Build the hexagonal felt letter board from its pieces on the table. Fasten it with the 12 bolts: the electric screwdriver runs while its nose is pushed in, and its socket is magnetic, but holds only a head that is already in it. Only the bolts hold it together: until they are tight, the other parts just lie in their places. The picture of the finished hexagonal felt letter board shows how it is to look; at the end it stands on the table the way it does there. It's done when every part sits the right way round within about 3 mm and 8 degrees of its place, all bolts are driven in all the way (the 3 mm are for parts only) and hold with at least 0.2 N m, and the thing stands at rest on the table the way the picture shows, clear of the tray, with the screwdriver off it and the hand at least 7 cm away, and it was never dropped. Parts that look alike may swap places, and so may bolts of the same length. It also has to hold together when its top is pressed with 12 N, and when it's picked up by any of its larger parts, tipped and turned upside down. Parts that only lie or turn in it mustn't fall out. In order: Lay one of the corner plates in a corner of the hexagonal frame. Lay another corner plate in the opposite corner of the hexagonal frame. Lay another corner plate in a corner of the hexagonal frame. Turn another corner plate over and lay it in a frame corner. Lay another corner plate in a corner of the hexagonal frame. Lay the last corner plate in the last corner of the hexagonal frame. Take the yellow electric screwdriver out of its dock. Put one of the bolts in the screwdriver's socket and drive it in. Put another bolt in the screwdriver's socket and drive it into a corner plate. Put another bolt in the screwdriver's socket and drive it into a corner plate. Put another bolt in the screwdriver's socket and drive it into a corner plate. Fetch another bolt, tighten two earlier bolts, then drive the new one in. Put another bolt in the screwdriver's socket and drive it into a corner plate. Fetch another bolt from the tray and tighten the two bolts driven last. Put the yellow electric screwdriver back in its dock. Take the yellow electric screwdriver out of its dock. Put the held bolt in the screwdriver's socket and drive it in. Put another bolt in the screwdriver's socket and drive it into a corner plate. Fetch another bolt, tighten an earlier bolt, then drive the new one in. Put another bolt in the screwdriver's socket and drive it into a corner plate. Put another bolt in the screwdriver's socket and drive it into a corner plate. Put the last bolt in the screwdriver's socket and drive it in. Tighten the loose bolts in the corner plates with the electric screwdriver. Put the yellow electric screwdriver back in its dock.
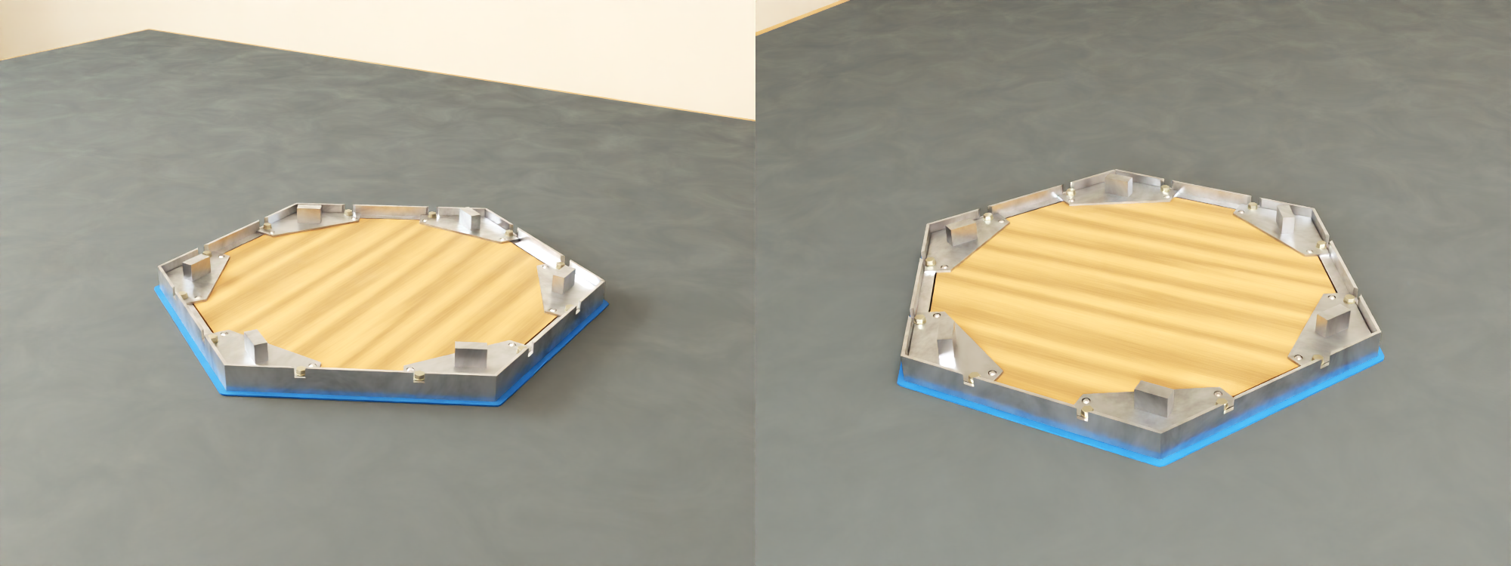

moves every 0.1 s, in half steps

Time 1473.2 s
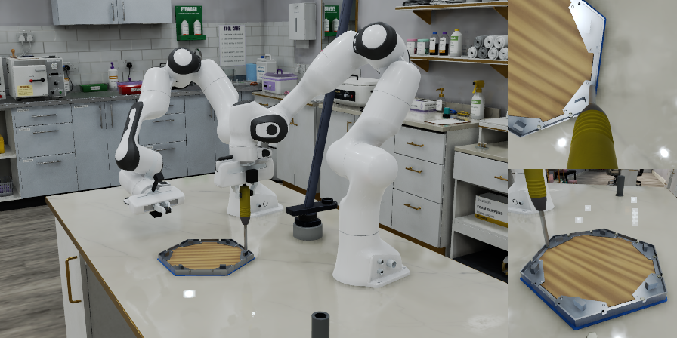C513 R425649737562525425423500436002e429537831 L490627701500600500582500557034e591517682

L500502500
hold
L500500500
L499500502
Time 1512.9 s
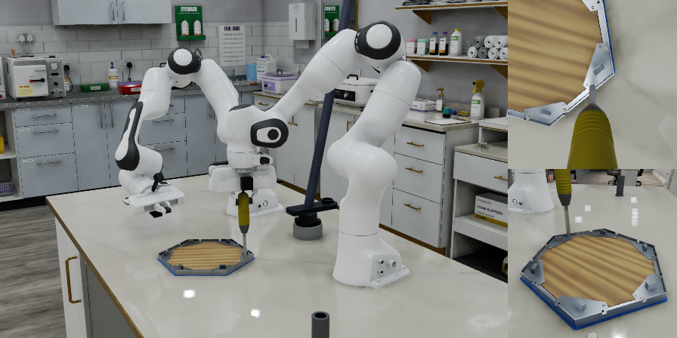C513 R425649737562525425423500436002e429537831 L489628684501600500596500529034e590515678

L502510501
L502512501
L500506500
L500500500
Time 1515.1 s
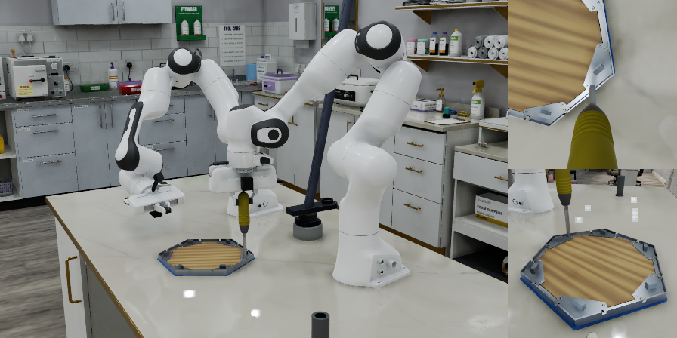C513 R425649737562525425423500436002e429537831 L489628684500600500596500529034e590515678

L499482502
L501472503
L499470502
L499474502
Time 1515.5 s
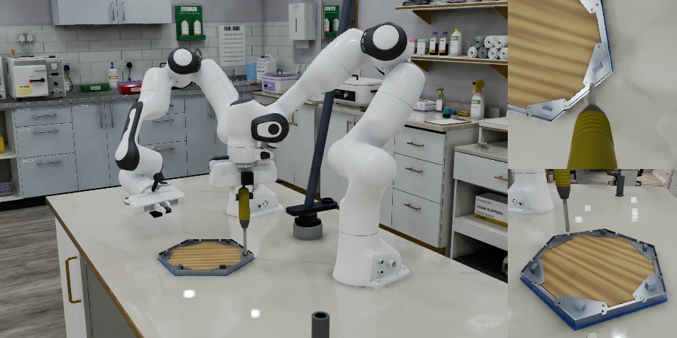C513 R425649737562525425423500436002e429537831 L490624684500600500596500529034e594517678

L498480504
L498486504
hold
L498496499
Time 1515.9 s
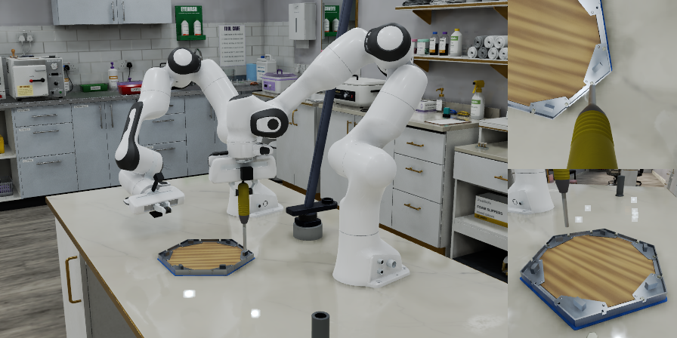C513 R425649737562525425423500436002e429537831 L489621685500600500596500529034e596517678

hold
hold
hold
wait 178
L501506498
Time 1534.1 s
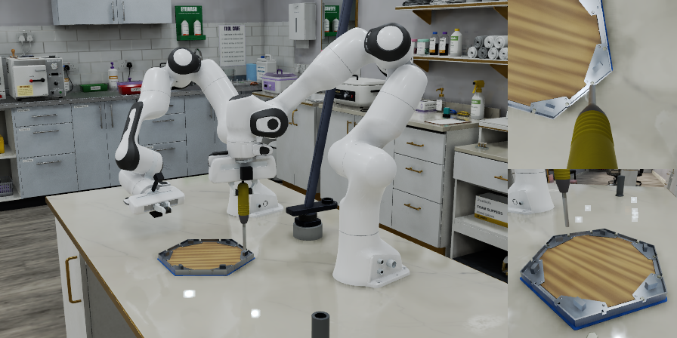C513 R425649737562525425423500436002e429537831 L489621685500600500596500529034e596517678

L502514496e493500505
L502518496
L498516499
L498514499
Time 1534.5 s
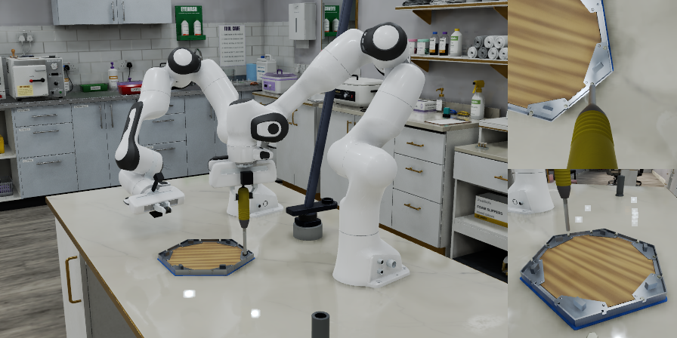C513 R425649737562525425423500436002e429537831 L489624684500600500596500529034e593516679

L500512500
L502510501
L502506501
L500504500
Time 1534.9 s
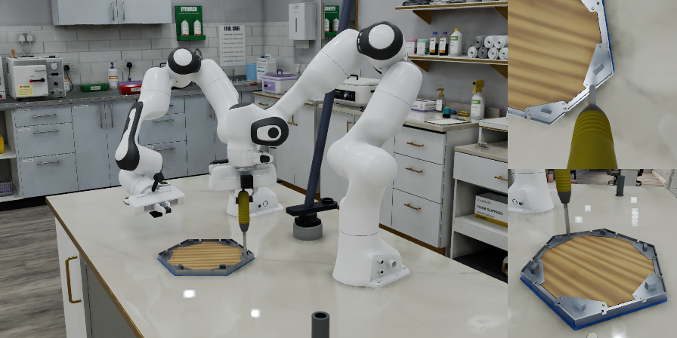C513 R425649737562525425423500436002e429537831 L489627684500600500596500529034e591516678

hold
L500502500
hold
L500502500
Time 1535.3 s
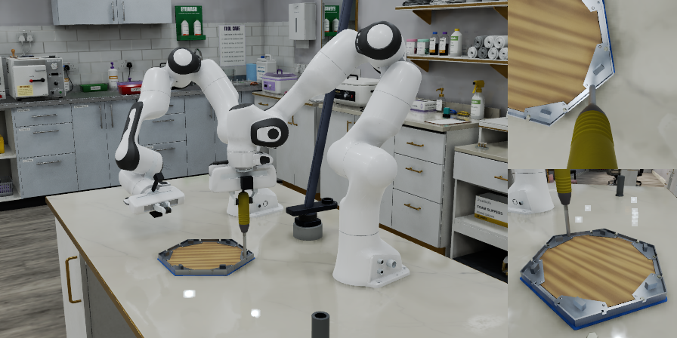C513 R425649737562525425423500436002e429537831 L489628684500600500596500529034e590516678

L500502500502500501500
hold
L499500502
hold
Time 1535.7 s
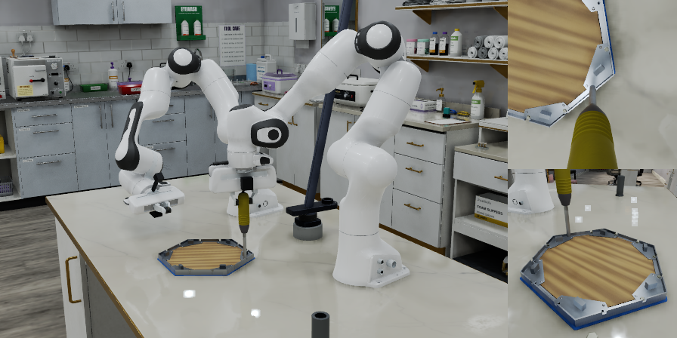C513 R425649737562525425423500436002e429537831 L489628684500600500596500529034e590515678

hold
hold
hold
hold
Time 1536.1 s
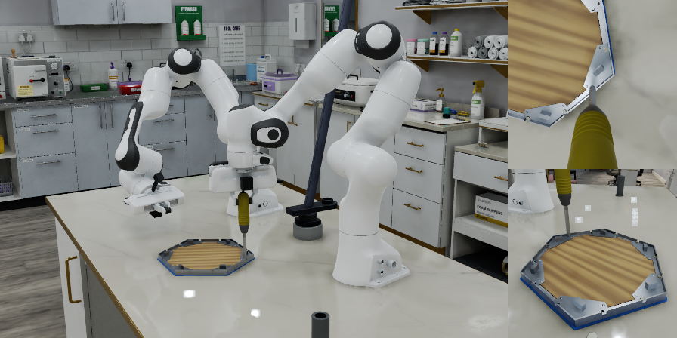C513 R425649737562525425423500436002e429537831 L489628684500600500596500529034e590515678

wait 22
L500504500
L500510500
L500512500
L500502500
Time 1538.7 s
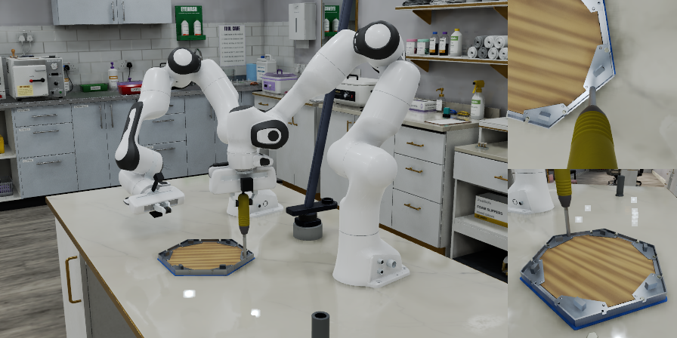C513 R425649737562525425423500436002e429537831 L489629684500600500595500530034e589515678

L500494500
L500496500
hold
hold
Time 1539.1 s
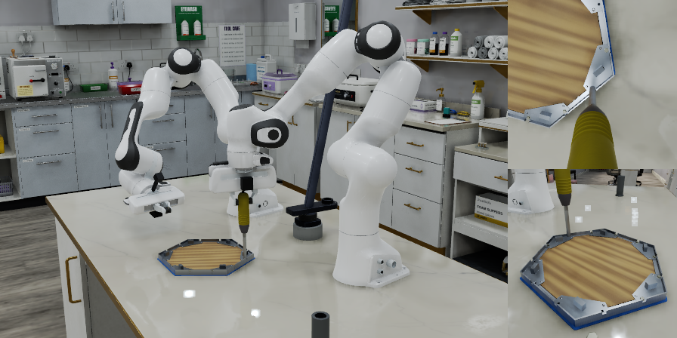C513 R425649737562525425423500436002e429537831 L489628684500600501596500529034e590515678

hold
hold
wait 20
L500506500
L500512500
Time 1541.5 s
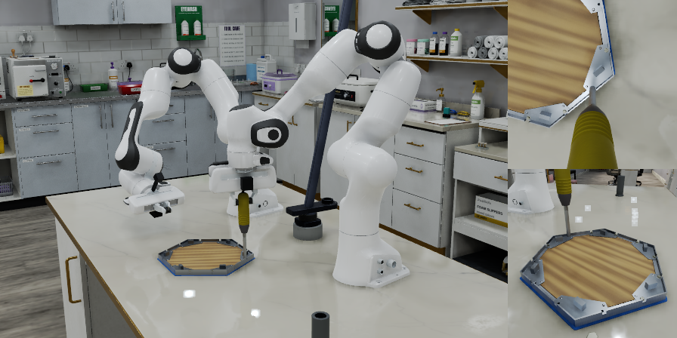C513 R425649737562525425423500436002e429537831 L489628684500600501596500529034e590515678

L500508500
L500498500
L500496500
L501500498
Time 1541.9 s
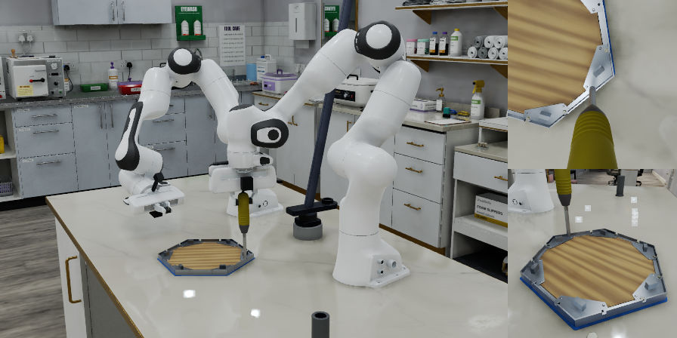C513 R425649737562525425423500436002e429537831 L489628684500600501596500529034e590515678

L501500498
hold
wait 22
L500504500
L500506500
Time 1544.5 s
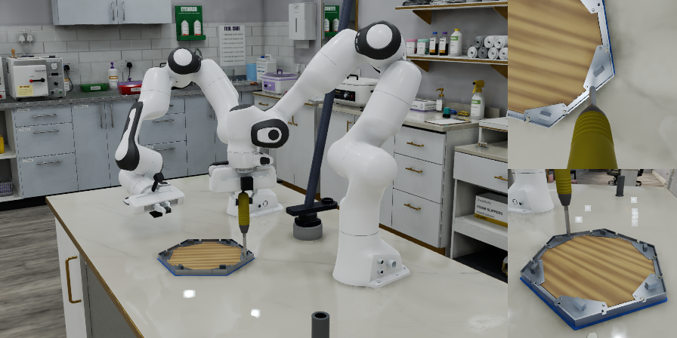C513 R425649737562525425423500436002e429537831 L489628684500600501596500529034e590515677

L500510500
L500510500
L500502500
L500494500
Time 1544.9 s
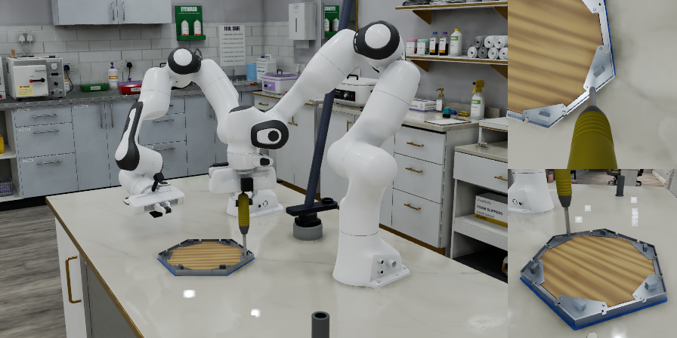C513 R425649737562525425423500436002e429537831 L489629684500600501595500530034e589515677

hold
L501500498
hold
hold
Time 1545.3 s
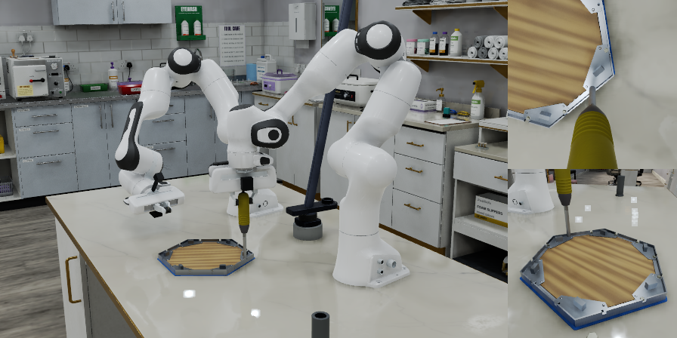C513 R425649737562525425423500436002e429537831 L489628684500600501596500529034e590515677

hold
hold
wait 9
L500498500
L500496500
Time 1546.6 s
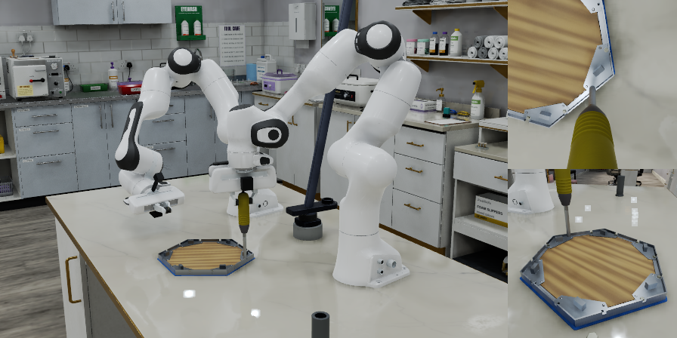C513 R425649737562525425423500436002e429537831 L489628684500600501596500529034e590515677

L499492502
L499482502
L499472502
L499470502
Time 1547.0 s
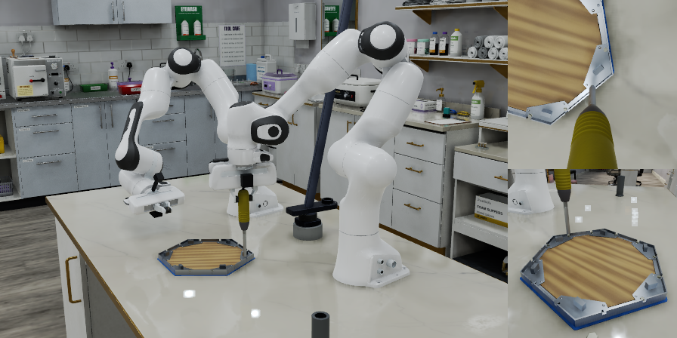C513 R425649737562525425423500436002e429537831 L489625684500600501596500529034e593516678

L499474502
L499480502e515508510
L499486502
L500492500
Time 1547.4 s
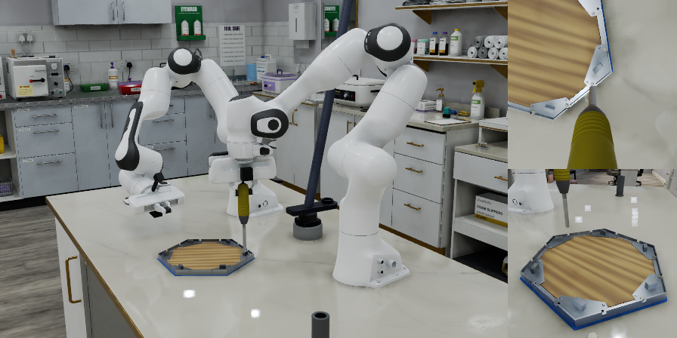C513 R425649737562525425423500436002e429537831 L489621685500600501596500529034e596518679

hold
L500498500
hold
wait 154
L494496504
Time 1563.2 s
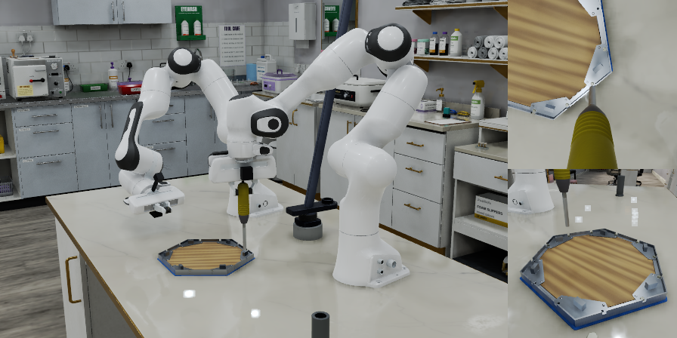C513 R425649737562525425423500436002e429537831 L489621685500600501596500529034e596518679

L486492511500496500500
L472486524500494500500
L453480539500492500500
L439476550500488500500
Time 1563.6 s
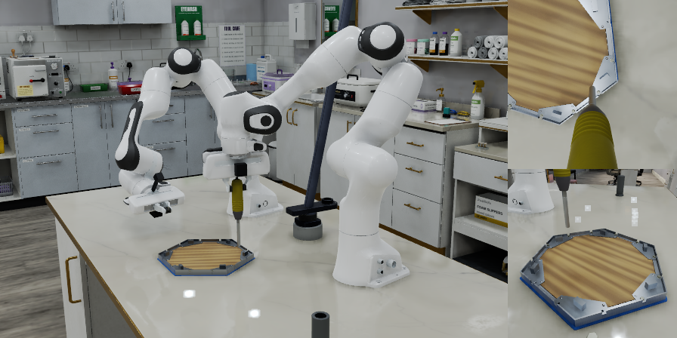C513 R425649737562526425423500436002e429537831 L483618690500600500594500534034e590516679

L428470558500486500500
L422468562502484501500
L421468563502484501500e420490486
L423470564501484503500
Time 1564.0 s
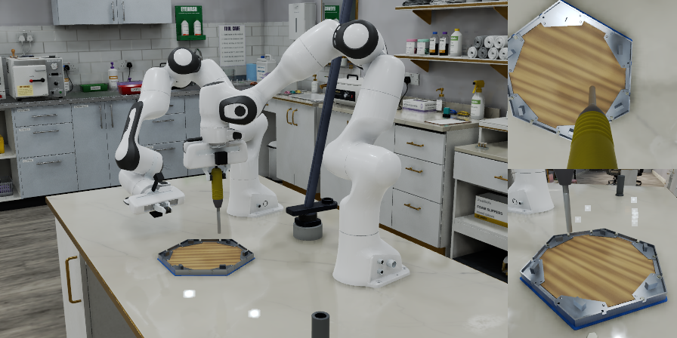C513 R425649737562526425423500436002e429537831 L467612703501600500589499545034e573513677

L424470567501484503500
L424468567502486501500
L420462565504486502500e359514380
L418462564504484502500
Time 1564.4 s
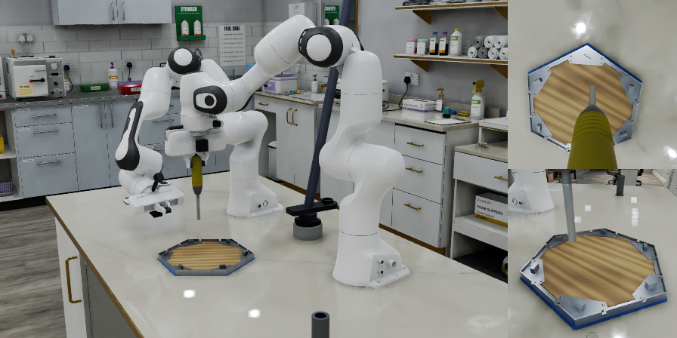C513 R425649737562526425423500436002e429537831 L450605717499600500583501555034e548513660

L418468564504484500500
L423474564503486499500
L426474563502486501500
L438480556501488503500
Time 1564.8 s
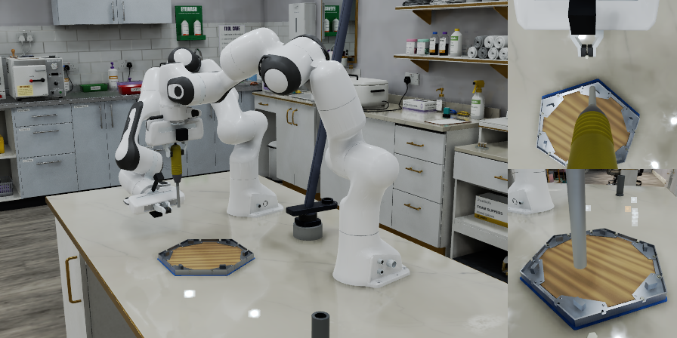C513 R425649737562526425423500436002e429537831 L432599730499600501576500565034e524525654

L452488546499490502500
L469496531500494500500
L485502517502498501500
L495502506
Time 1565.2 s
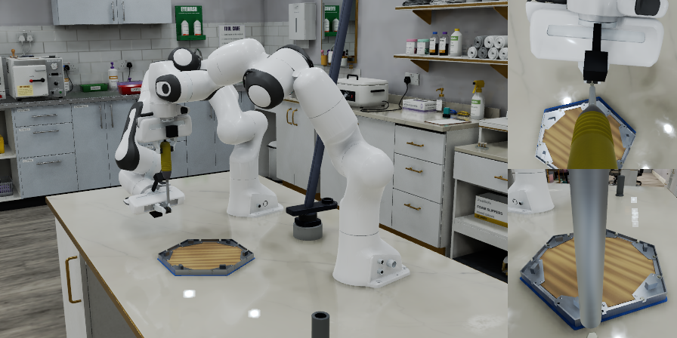C513 R425649737562525425423500436002e429537831 L425599737499600501572500569034e515531658

hold
L502496501500500500500
R500500500
hold
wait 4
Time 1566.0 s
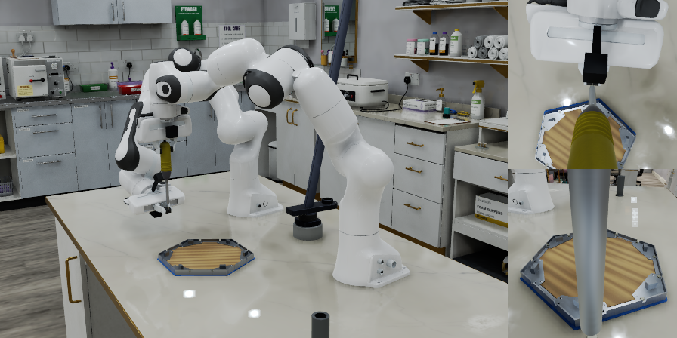C513 R425649737562525425423500436002e429537831 L425599737499600501572500569034e516531658

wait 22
L500500500
L501504498
L502510496
L501510498
